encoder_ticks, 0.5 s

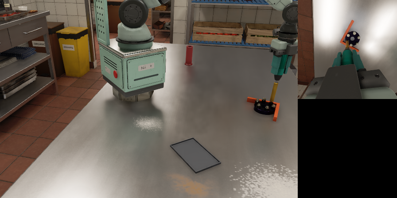R joints 34 55 -19 75 20 54 51, 420 -447 935, 0 0 -100, -95 32 0, 33. Camera -540 -1012 1318, 47 76 -46, 85 -53 0
2434,2670,1829,2904,2272,2658,2630,33

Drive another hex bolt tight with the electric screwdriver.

2435,2669,1830,2911,2273,2651,2628,23
